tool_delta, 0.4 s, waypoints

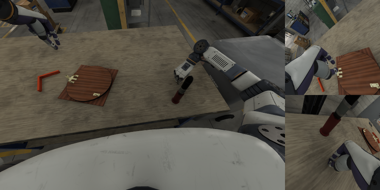R 244 513 391, 0 100 0, -78 0 -62, 0, tips 15 40 125, 17 51 125, 6 45 64, -10 42 57, -21 42 52. L -360 239 381, 0 100 0, 13 0 -99, 5, tips 15 -33 124, 16 -61 125, 7 -44 74, -10 -40 66, -21 -39 60. Base. Camera 531, 0 87 50, 100 0 0

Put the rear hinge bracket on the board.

R485511444496510516501t502511497i501494498m500500500r499500500l501499500 L500500500500500500499t500500500i499500500m500500500r500500499l500500500
